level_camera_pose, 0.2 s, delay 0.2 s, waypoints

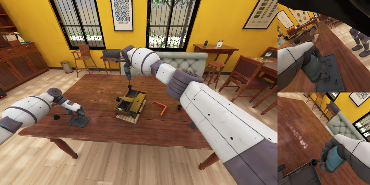R -92 417 769, 13 99 -10, -25 13 96, 23, tips 21 31 152, 33 75 154, 9 74 154. L -485 633 465, 9 98 -15, -100 9 -3, 1, tips 24 -43 134, 27 -74 136, 9 -54 93. Base. Head 0 38. Camera 662, 0 62 79, 100 0 0
R477604442513599490475513596023t500500500i500500500m500500500 L379658366509598485400509497001t500500500i500500500m500500500 B500500500 E500500

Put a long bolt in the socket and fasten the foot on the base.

R477604441512599493475510596008t502519495i498486495m499492496 L379658366509598484400508497002 E499501
